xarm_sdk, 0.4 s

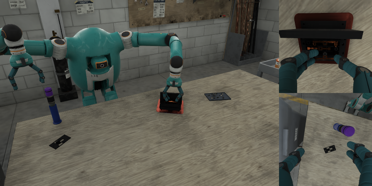R 439 -403 289, 0 0 -100, -31 95 0, 99, tips 0 -59 145, 12 58 147, -12 58 147. L 554 339 68, 1 -7 -100, 62 79 -5, 39, tips 0 28 145, 12 -24 145, -12 -32 147. Base. Camera 1419 -240 664, -81 34 -47, 40 92 -3
right.set_servo_cartesian([439.1, -403.2, 288.9, -179.9, 0.2, -161.8])
right.set_gripper_position(671)
right.move_thumb(0.0, -58.7, 145.4)
right.move_index(11.5, 57.7, 146.5)
right.move_middle(-11.5, 58.1, 146.6)
left.set_servo_cartesian([553.6, 338.8, 68.3, -177.2, 3.1, 142.0])
left.set_gripper_position(263)
left.move_thumb(0.0, 28.1, 144.8)
left.move_index(11.5, -23.8, 145.0)
left.move_middle(-11.5, -32.0, 146.5)
base.move(0.0, 0.0, 0.0)

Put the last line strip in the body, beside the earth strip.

right.set_servo_cartesian([439.0, -403.2, 288.9, -179.9, 0.2, -161.7])
right.set_gripper_position(672)
right.move_thumb(0.0, -58.9, 145.3)
right.move_index(11.5, 57.9, 146.2)
right.move_middle(-11.5, 58.0, 146.3)
left.set_servo_cartesian([552.9, 338.5, 60.6, -177.2, 3.1, 142.0])
left.set_gripper_position(165)
left.move_thumb(0.0, 22.0, 143.3)
left.move_index(11.5, -23.5, 144.9)
left.move_middle(-11.5, -24.8, 145.2)
base.move(0.0, 0.2, 0.0)
